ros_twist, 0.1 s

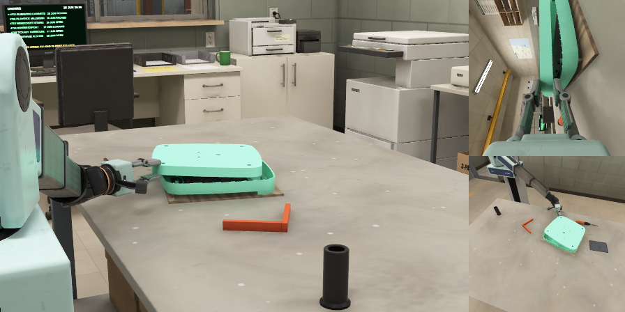R 516 860 71, 90 44 -4, -4 -1 -100, 22. Base. Camera 68 -632 473, 39 89 -23, 91 -41 -1

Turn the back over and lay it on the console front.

twist: {linear: {x: 0.024, y: -0.039, z: -0.002}, angular: {x: 0.03, y: 0.04, z: 0.22}}
gripper: {position: 0.018}
cmd_vel: {linear: {x: 0.000, y: 0.000}, angular: {z: 0.00}}
